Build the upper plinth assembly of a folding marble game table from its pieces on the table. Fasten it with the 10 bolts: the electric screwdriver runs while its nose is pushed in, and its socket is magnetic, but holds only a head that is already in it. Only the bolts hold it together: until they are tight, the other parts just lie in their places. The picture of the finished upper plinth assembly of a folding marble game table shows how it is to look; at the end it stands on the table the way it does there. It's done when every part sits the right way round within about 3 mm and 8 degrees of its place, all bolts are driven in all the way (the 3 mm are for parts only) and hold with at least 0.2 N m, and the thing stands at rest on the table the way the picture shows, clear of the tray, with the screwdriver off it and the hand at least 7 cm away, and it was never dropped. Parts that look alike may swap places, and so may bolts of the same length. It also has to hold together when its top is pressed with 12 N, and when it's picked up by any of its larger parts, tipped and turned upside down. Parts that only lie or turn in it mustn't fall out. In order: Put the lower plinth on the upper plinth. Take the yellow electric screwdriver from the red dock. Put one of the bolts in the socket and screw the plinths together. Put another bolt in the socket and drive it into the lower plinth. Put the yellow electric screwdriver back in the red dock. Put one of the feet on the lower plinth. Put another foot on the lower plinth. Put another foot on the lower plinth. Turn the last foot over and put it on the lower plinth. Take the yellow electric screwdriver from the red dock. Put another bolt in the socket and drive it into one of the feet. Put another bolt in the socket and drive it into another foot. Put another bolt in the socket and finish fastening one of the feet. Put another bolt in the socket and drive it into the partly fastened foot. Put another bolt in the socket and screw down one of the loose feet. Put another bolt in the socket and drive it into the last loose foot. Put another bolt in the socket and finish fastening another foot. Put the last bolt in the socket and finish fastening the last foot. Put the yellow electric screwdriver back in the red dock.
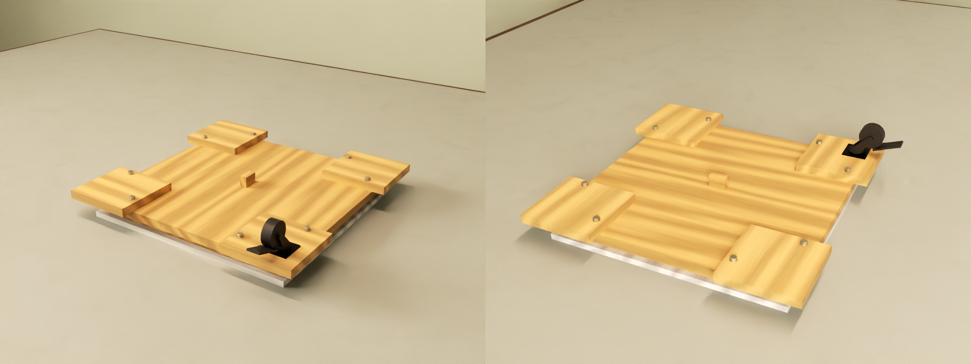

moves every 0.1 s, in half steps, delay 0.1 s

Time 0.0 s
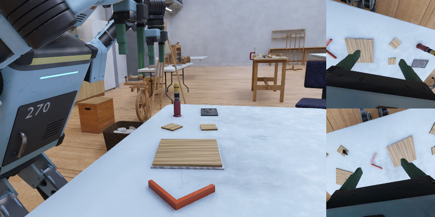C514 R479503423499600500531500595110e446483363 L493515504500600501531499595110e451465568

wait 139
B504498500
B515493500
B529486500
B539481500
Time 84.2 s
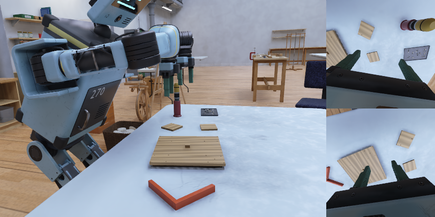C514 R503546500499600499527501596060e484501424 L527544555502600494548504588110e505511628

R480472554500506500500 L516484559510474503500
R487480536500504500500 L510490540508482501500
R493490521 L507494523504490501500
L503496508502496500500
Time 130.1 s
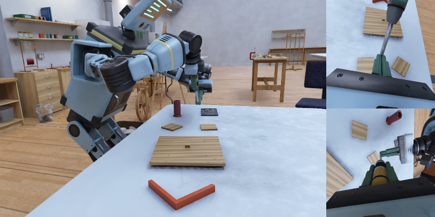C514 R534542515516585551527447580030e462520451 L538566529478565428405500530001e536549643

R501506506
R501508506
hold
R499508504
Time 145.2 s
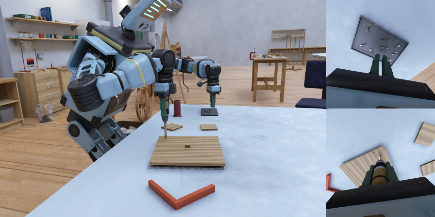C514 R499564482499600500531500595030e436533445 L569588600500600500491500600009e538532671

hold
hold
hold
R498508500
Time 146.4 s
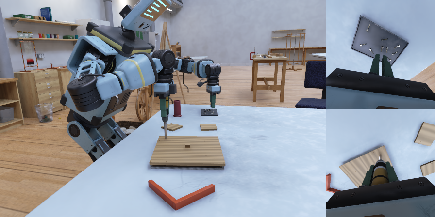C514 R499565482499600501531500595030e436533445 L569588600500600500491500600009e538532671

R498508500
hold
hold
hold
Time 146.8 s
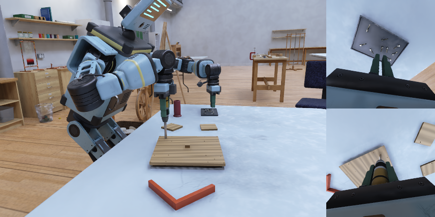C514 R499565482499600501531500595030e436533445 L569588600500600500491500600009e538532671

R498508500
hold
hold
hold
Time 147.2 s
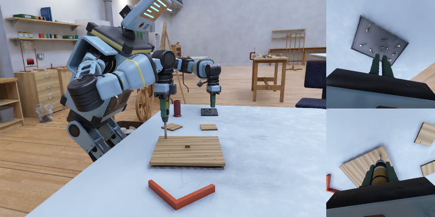C514 R499565482499600501531500595030e436533445 L569588600500600500491500600009e538532671

R498508500
hold
hold
hold
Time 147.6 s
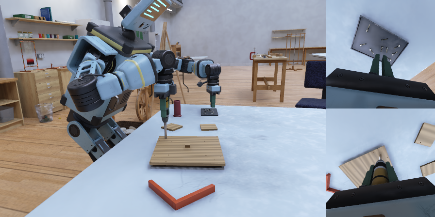C514 R499565482499600501531500595030e436534445 L569588600500600500491500600009e538532671

R498508500
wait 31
L500502498
L496506497
L492512497
L490518497
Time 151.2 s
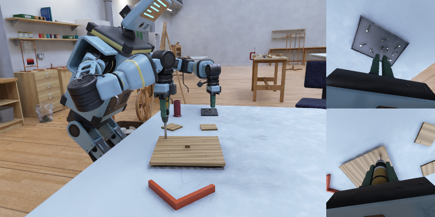C514 R499565482499600501531500595030e436534445 L569589600500600500491500600009e538532671

L492520497
L494516497
L498510498
L500506498
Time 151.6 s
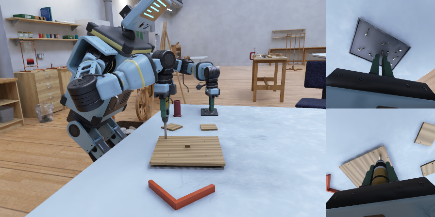C514 R499565482499600501531500595030e436534445 L568593600500600500491500600009e537534671

L500502500
hold
L500500500
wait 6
L502500498
R498508500 L502504498
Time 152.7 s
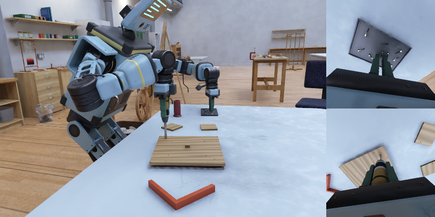C514 R499565482499600501531500595030e436534445 L567593600500600500491500600009e537534671

L500508498
L500512500
L500512500
L500510500
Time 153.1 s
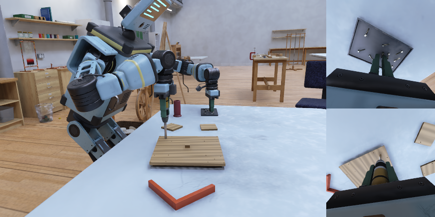C514 R499565482499600501531500595030e436534445 L568595600500600500491500600009e537535670

L500500500
hold
hold
R498508500
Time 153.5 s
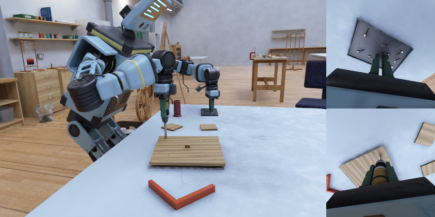C514 R499565482499600501531500595030e436534445 L568595600500600500491500600009e537535670

hold
hold
L500500500502500500491
hold
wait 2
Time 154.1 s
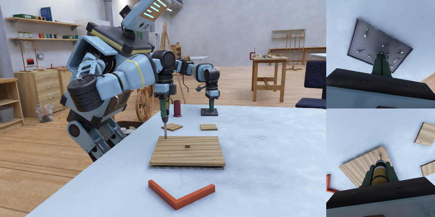C514 R499565482499600501531500595030e436534445 L567595600500600501491499600001e537535670

hold
hold
hold
hold
hold
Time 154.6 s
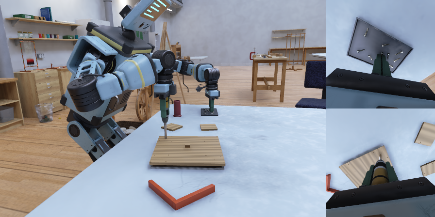C514 R499565482499600501531500595030e436534445 L567595600500600501491499600001e537535670

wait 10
R498504500 L502494498
R498500502e500492498 L502486498
R498490502e501480496 L497474492496496499500
R498478502e503472494 L491464480494492501500
R501460504502500500500e509466493 L483458463487482506500
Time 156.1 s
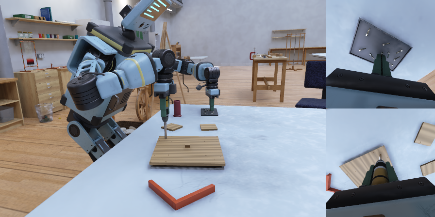C514 R499564482499600500531500595030e436532444 L568592599500600500490500599001e537534670

R511446510504500499500e515460494 L474458444482472512500
R525442520513500496500 L466462424476464515500
R538442532519498495500e534478505 L458468409471458516500
R554444546527498492500e543478508 L454476400469454522500
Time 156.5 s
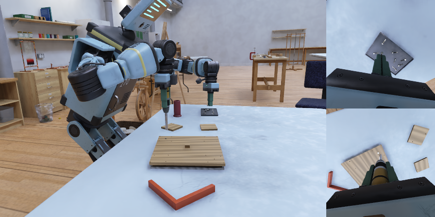C514 R501554485500600505531495595030e439525443 L562583587495599487470511595001e539534667

R566444558532500490500 L454474398468452524500
R574446565536500489500 L454476400470452528500
R574446565538500487500 L453474402471454530500
R568452562536500489500 L455474403471458534500e497530465
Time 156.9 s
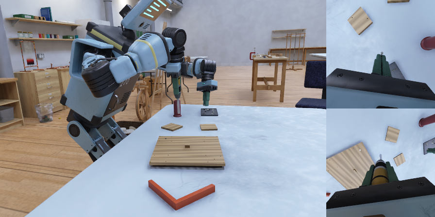C514 R515543496506596527530472591030e451522446 L552578566487592462437522574001e538539660

R561464557530500490500e544506518 L457472403473460536500
R548480547523500491500 L459470405475462537500
R535490535517500492500 L460466409477464537500
R519500523 L467470423479470531500
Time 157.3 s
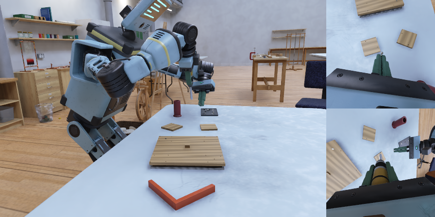C514 R528535508513587548527450583030e461524451 L543571545480577440413514548001e537546651

R508506515 L477474438484478524500
R503506508 L484480459490488515500
L491486479495494507500
L495492491
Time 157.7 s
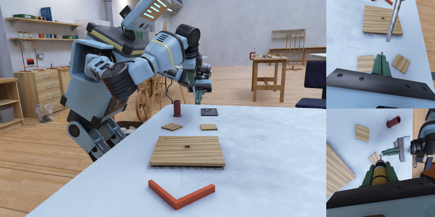C514 R531536512514585551526447581030e463525452 L537566531477566428405502531001e536551644

hold
hold
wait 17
R502502502
R509510507
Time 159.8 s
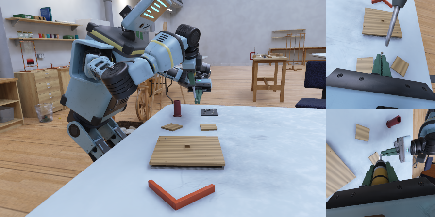C514 R531536512514585551526447581030e463525452 L537565530477565427405501530001e536551643

R512514512
R510512512
R507506507
hold
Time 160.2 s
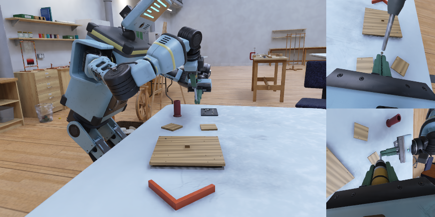C514 R533538514514585551526447581030e464527453 L537565530477565427405501530001e536551643

R500500500
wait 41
R500500500
R502504502
R501508506
